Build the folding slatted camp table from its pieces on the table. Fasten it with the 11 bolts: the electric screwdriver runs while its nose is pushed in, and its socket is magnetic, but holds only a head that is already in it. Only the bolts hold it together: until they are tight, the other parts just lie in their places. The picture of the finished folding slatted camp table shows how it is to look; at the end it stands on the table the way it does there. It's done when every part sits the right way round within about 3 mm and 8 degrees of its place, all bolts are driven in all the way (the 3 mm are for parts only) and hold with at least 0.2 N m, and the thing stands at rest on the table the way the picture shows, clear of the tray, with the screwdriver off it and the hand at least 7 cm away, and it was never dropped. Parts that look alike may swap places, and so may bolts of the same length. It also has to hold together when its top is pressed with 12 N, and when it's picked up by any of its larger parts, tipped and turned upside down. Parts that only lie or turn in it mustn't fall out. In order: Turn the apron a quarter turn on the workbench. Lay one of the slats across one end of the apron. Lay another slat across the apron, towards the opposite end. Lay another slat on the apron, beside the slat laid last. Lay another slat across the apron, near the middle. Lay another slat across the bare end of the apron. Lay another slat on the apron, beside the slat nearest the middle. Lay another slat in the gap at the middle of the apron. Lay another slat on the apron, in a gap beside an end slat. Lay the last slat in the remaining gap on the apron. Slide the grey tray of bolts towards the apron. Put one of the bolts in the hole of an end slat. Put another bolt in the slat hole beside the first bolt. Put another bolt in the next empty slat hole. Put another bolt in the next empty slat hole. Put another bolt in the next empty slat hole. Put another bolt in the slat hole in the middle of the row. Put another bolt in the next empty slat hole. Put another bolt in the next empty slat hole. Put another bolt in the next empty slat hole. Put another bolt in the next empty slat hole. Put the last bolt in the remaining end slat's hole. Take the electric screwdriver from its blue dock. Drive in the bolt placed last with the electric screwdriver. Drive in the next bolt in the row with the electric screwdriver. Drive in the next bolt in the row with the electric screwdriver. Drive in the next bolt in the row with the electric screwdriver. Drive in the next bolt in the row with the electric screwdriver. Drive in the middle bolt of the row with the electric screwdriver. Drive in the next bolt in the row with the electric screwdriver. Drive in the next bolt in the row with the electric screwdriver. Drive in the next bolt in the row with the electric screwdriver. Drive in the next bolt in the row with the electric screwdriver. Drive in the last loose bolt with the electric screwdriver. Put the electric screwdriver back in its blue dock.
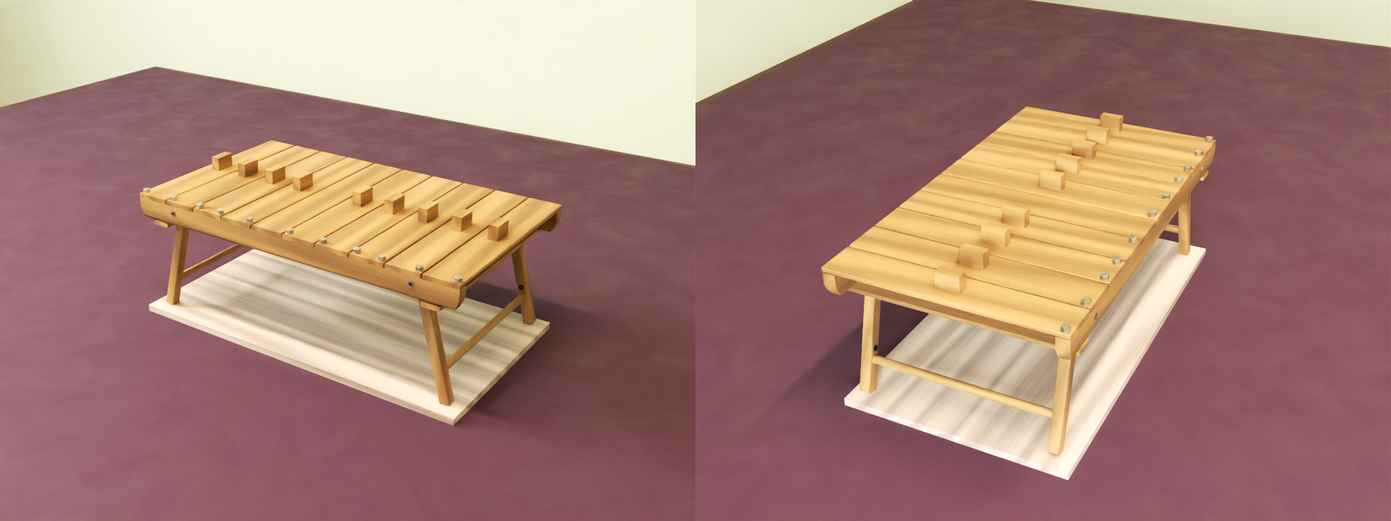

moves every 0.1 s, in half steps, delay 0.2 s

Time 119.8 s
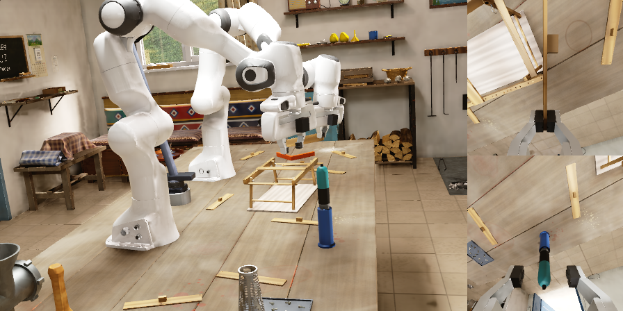C513 R534582610500600500570500572053e429481638 L573597733487599506573506568004e500488793

R501500506500504502500 L476456448487538478500
R503498514503510503500 L481474451490534480500
R505498532506518507500 L485490460493528485500
R507500550508528510500 L492496473494518489500
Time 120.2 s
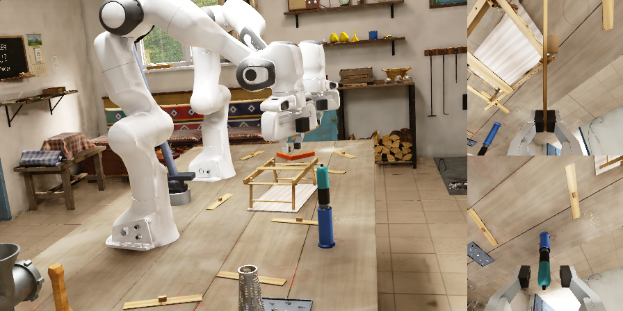C513 R534582611499600500571501570037e429481638 L567585723501600498589500545004e487484796

R510500567511538514500 L490498473496518489500
R512500575512544516500 L484500465494526483500
R511498581510544518500 L474500456495536477500
R509498582509544521500 L466500454494542471500
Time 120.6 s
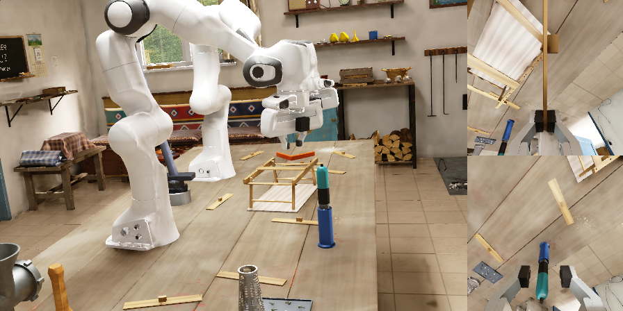C513 R535582620493600507583502556037e432481638 L566584718508599494594494533004e484483796

R509498582509544523500 L450500458495546466500
R511500581509544525500 L439500466497546466500
R512500583507544525500 L435500475501546465500
R511500581505544525500 L432502480503544465500
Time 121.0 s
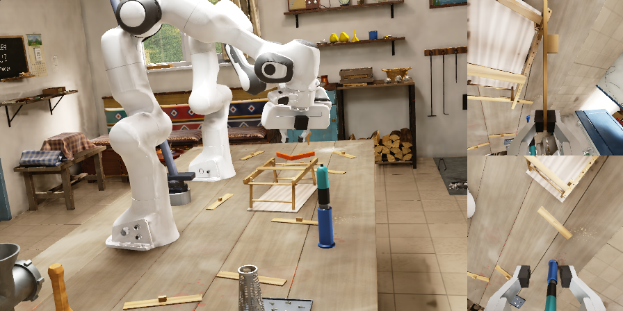C513 R538581640481596518596515522037e437482638 L557584708528595484596472500004e480483796

R511498581505544525500 L433506482505542464500
R511498581504542528500 L432512480507542464500
R511498581502540530500 L434516479508540463500
R511498578500538531500 L438520479510538463500
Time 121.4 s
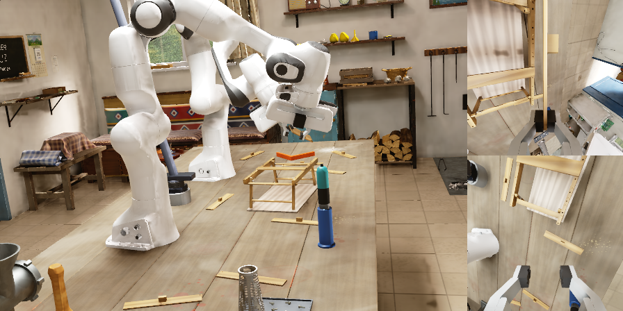C513 R540581657471591529594533490037e445483637 L542585703546585475580448470004e471482798

R511500578500538531500 L444522477512536463500
R511500579498538531500 L450522478515532464500
R513500579499538533500 L459518482512526471500e486504485
R513498581497536533500 L473512487508516480500
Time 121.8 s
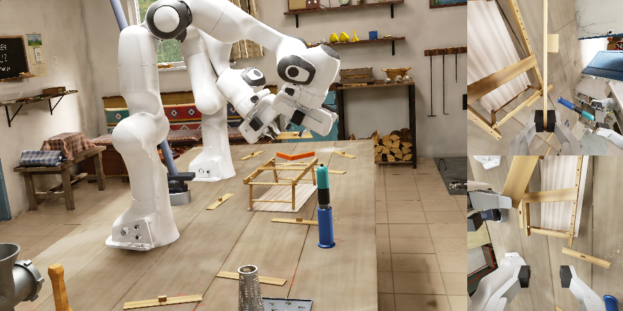C513 R543581674461584538577553464037e454486636 L529589699560572466552432447004e465483794

R512498575497534533500 L486506493504508489500
R509498572497530531500 L495502497503504495500
R508498556495524526500
R506500540497516517500 L500500500
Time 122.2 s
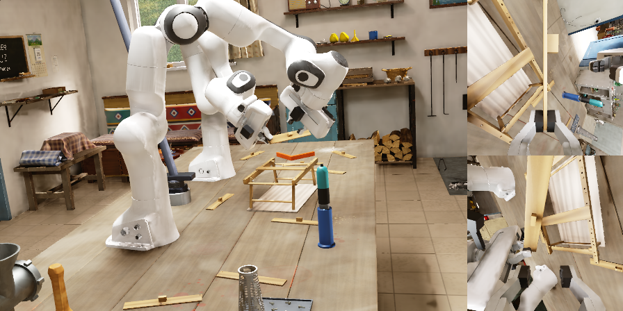C513 R545580688453575546554566447037e464490637 L525591696565566463537429439004e463484792

R504498520500510508500
R501500506501504504500
R500498502
hold
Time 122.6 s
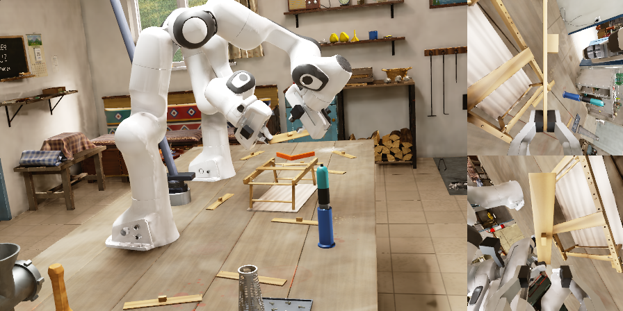C513 R546580697449570551536571439037e469492637 L524591696566566463536430438004e463484792

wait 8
R500500500500500500484
R499506504
R494512511
R489524525502500500500
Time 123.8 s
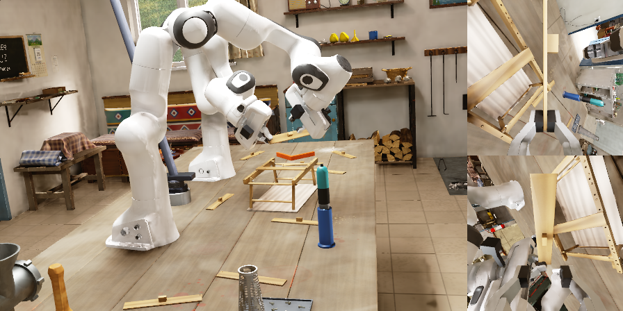C513 R546580697449570551536571439037e469492637 L524591696566566463536430438004e463484792

R485536536
R483538534
R485528526500502498500
R493514514
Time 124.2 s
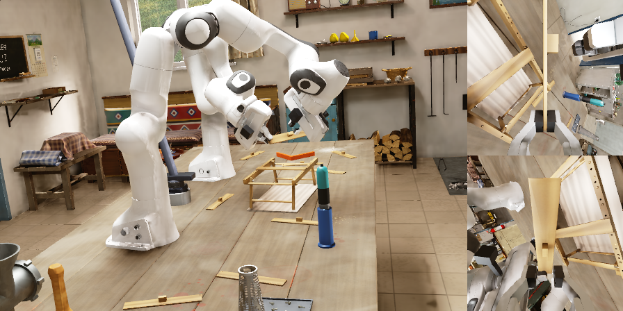C513 R545583701449569552536571440021e470493639 L524591696566566463536430438004e463484792

hold
hold
R500500500500500500480
R500500500
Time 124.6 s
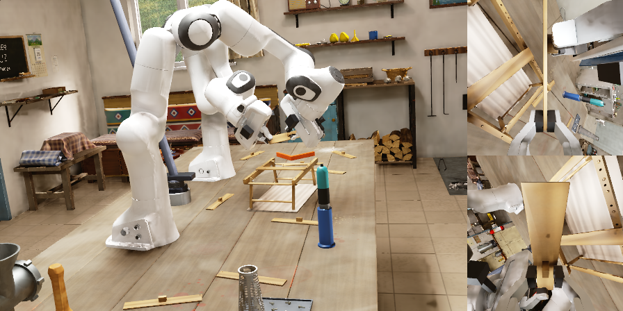C513 R542589706450570552536571440021e471494640 L524591696566566463536430438004e463484792

hold
hold
hold
hold
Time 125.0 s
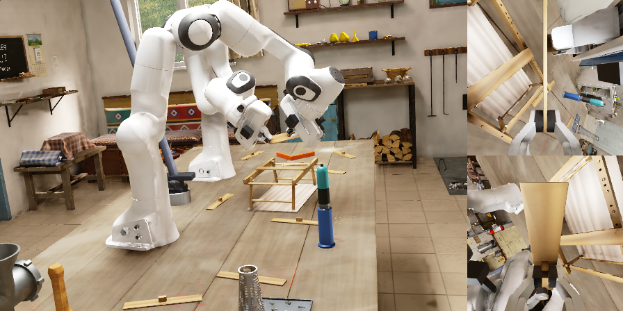C513 R542589706450570552536571440007e471494640 L524591696566566463536430438004e463484792

hold
hold
hold
hold
L500500500500500500518
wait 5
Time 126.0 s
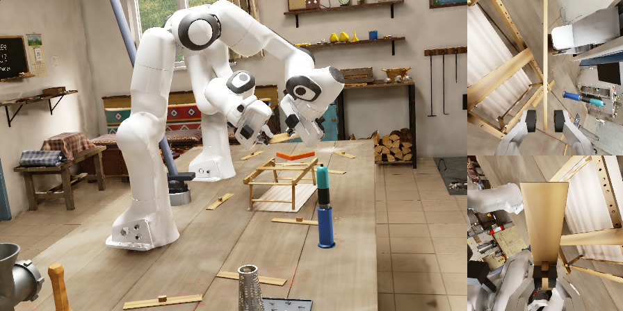C513 R542589706450570552536571440007e471494640 L524591696566566463536430438022e463484792

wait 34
L495496503
L487488507
L473472516
L461458527500498502500
L465448536497494507500
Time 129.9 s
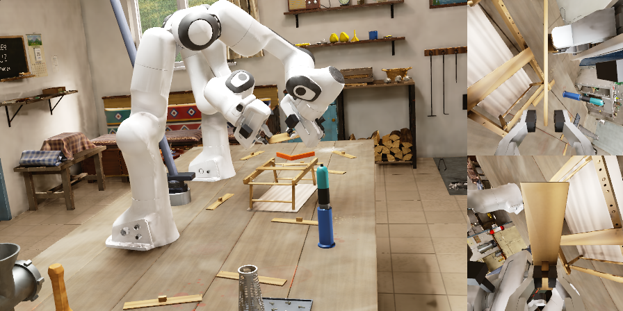C513 R542589706450570552536571440007e471494640 L523590697566566463536430438022e459484793

L481448545495490513514
L507456554492482520500
L533466560492476528500
R500502498502498498500 L551476565493470532500
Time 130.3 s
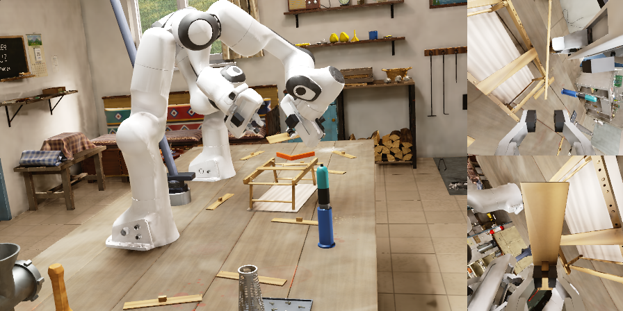C513 R542589706450570552536571439007e471494640 L517580704563569464541431441022e445486807

R497504495502492491500 L555480566495468534500
R492508490504484481500 L555482566495466534500
R486510485506476472500 L556488568497464533500
R483514479507468464500 L556492568499464533500
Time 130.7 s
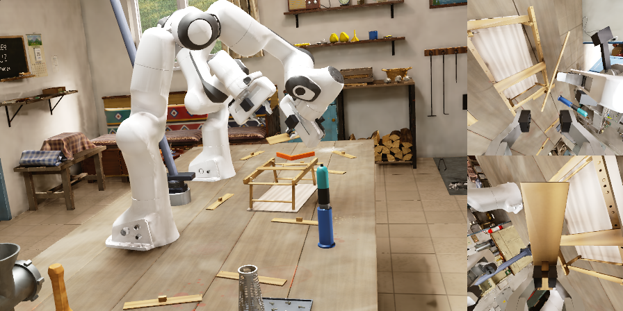C513 R542589705451571551540570441007e470493640 L525574717553580471566440455036e451486823

R482516475506460460500 L556496568500464531500
R482516473503456458500 L556498568500462531500
R482516471503456458500 L555502568502460530500
R480516474502456461500 L556502570504460528500
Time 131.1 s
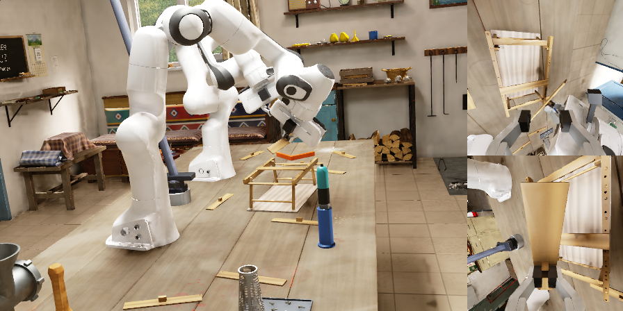C513 R539592701459579545568559457007e464490640 L536572731538590480587458476036e455486832

R478518474500454461500 L558502569508460527500
R478518474498452464500 L558506569510460527500
R480516474496452464500 L557510567509460525500
R480516474493450467500 L556520568511460522500
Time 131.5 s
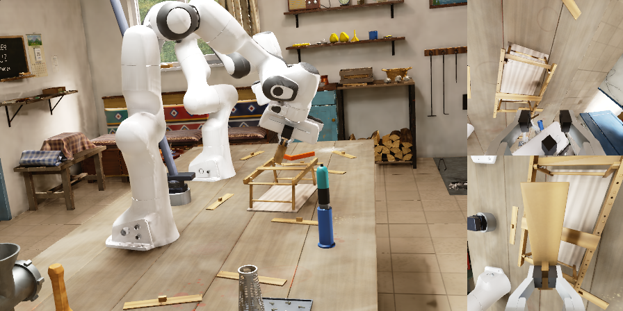C513 R535596695470589535592536486007e455486642 L548572745523597490597477501036e458486831

R480516474491450469500 L553530566513460522500
R480516474492450471500 L550542563515462521500
R480516474490448472500 L549552559514464517500
R482516473488448472500 L545562556514466515500
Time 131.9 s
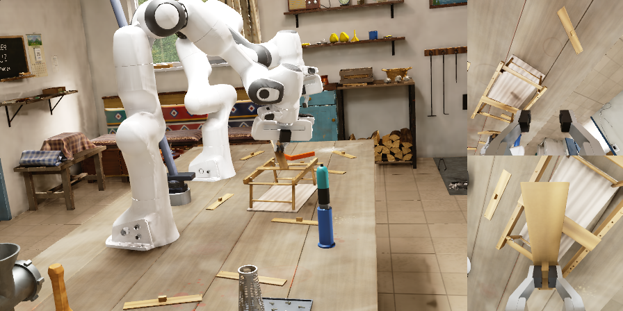C513 R530599690483596523597512521007e447484643 L559576759506600501596494528036e465483824

R482518473484448475500 L542570552513470514500
R480518474483448477500 L539576547513474512500
R478516474481446478500 L536582543513476512500
R478516474481448479500 L531588540514478509500
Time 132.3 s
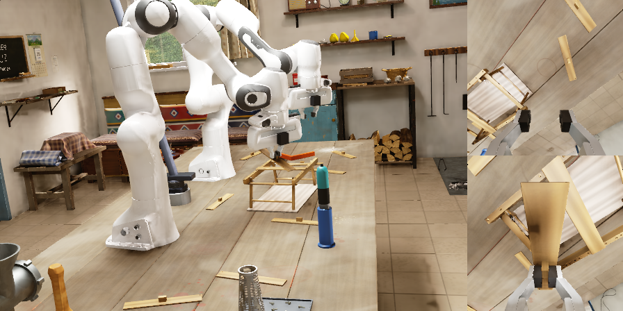C513 R527603684496599511582497557007e440483644 L569588771492599510586502551036e478482813

R480516474480450482500 L530590536514478507500
R485522477483458485500 L530590536512478508500
R488528484486468491500 L530590536512480508500
R492532491491480496500 L526586533511484506500
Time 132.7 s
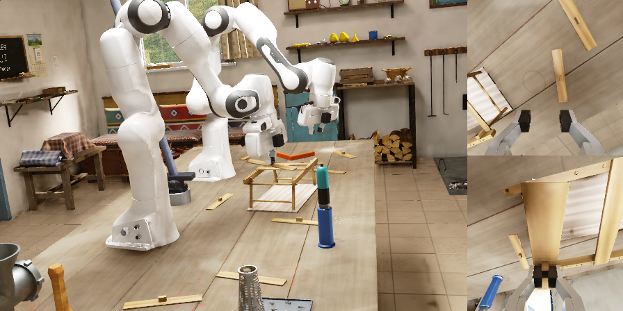C513 R523606679508600500557495582007e434482645 L575603778483597516577503564036e494485801

R495530495495492497500 L520580524509486504500
R500520498500498498500 L514562515506492501500
L506544507
L502520500500500498500
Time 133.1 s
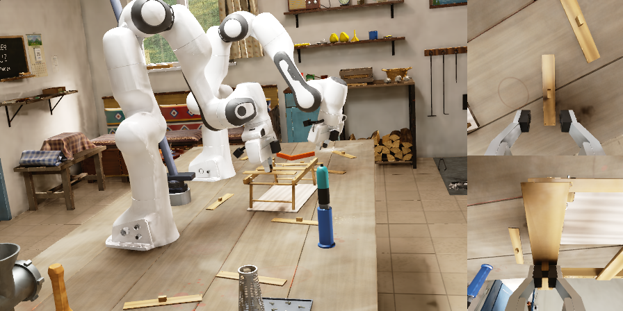C513 R520612676516599493539501592007e438483645 L581624786474594521566501575036e510493792

R500500500
hold
hold
hold
